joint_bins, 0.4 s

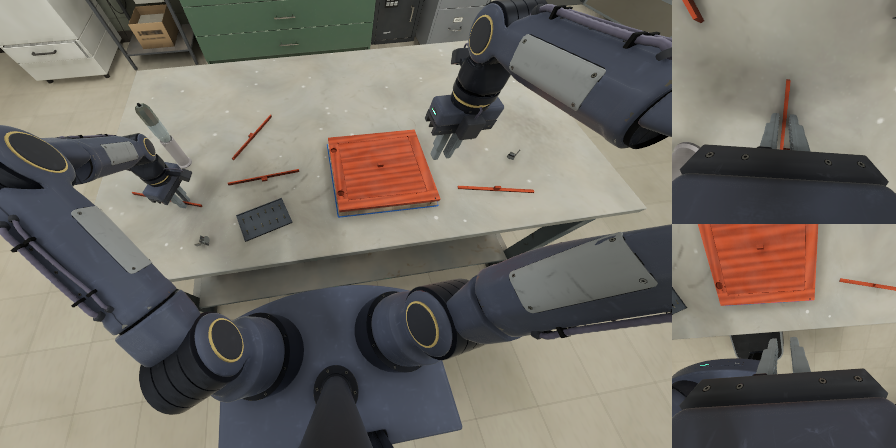R joints -5 1 -4 101 -20 79 5, 373 -289 282, 0 1 -100, 0 -100 -1, 18. L joints 19 47 -4 78 -21 50 -119, 529 393 12, 0 0 -100, -94 35 0, 14. Torso joints 455. Base. Camera 35 -10 689, 45 -7 -89, -16 -99 0

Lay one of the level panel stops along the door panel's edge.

128 128 128 128 128 128 128 41 127 125 128 128 128 131 128 1 128 128 128 128
